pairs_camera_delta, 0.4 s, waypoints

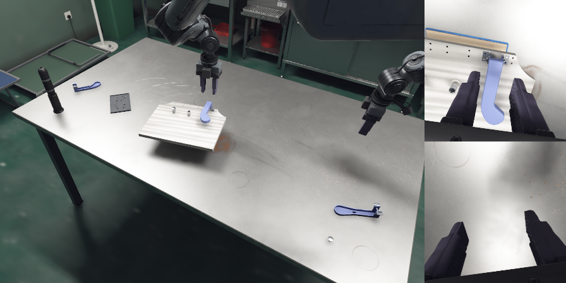R 571 -63 1151, -3 62 78, -45 69 -57, 70. L -14 -216 1284, -2 74 67, 96 20 -20, 38. Base. Camera 900, 1 -74 -68

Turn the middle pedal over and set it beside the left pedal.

R: position x=-65 y=+117 z=-83 rotation rx=-7.2 ry=+4.6 rz=-18.6 | L: position x=+0 y=+0 z=+0 rotation rx=-0.1 ry=+0.0 rz=+0.0
